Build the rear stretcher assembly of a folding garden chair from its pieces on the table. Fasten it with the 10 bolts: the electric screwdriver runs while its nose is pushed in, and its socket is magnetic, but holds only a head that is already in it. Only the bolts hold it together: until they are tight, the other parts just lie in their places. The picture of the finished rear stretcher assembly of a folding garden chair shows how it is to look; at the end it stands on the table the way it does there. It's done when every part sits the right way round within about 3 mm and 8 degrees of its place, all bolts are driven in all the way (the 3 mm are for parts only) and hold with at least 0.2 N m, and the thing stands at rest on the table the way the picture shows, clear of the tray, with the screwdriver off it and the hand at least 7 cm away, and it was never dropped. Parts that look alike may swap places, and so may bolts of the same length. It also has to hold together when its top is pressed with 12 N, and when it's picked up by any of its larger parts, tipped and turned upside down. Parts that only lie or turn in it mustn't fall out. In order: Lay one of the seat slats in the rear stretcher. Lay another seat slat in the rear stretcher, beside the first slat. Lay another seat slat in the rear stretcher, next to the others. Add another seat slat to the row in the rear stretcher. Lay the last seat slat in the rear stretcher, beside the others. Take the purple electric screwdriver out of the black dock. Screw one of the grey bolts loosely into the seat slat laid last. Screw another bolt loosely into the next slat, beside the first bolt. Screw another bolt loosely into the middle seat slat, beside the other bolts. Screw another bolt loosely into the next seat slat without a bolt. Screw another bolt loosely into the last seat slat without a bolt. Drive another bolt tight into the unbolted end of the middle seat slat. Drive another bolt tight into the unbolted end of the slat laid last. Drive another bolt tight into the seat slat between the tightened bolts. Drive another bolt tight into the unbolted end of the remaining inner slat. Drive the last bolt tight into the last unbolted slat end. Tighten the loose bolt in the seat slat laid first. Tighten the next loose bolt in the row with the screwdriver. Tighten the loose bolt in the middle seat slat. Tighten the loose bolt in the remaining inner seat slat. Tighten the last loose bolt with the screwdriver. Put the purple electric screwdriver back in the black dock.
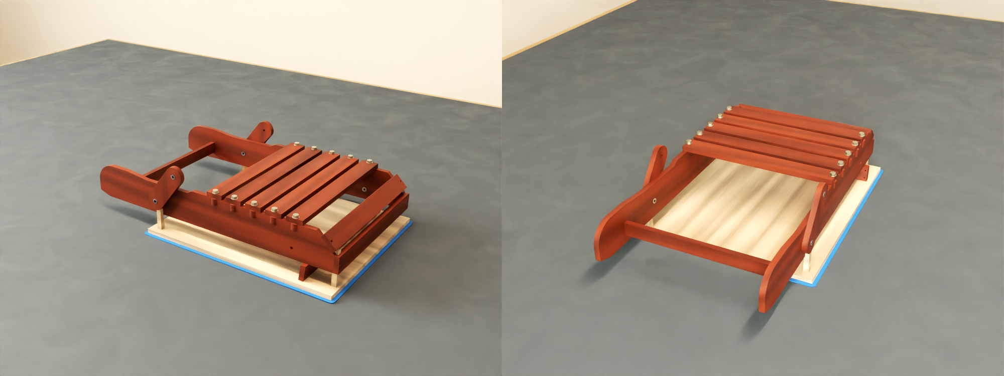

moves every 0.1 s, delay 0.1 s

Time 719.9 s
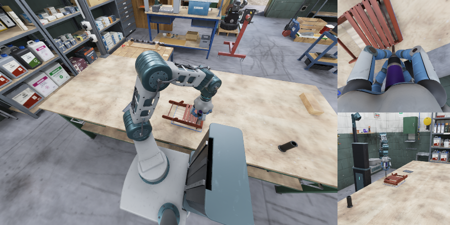C553 R548649351502600499503499400020t500480655i520500656m500519655r480500654e487553326 E425554

R493487503500499500500i463489473r537490473
R487487504500498500500i463489473r537490473
R480489507500495500500i463489473r537490473
R473493509500493500500i463489473r537490473
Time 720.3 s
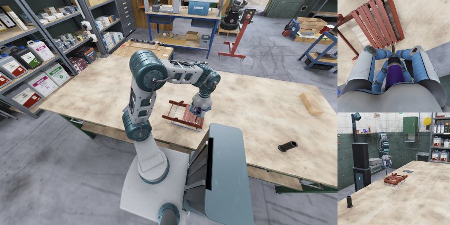C553 R545643352503600499505499400020t500480655i520500656m500519655r480500654e483552325 E425554

R466496511500492500500i463489473r537490473
R460498513500491500500i463489473r537490473
R455498516500490500500i463489473r537490473
R452498518500490500500i463489473r537490473
